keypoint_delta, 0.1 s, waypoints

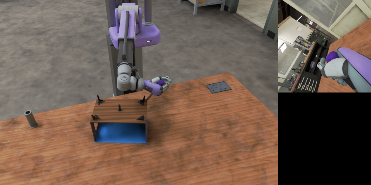R 134 696 925, 83 -3 55, 54 24 -80, 0, tips 36 65 102, 19 31 74, 5 29 74, -8 26 69, -20 27 70. Base. Camera 1031, -2 64 77, 100 3 0

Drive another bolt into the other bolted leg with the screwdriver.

R504472497500502501500502501t498505497i501499488m500500499r500503485l504500483 B500500500
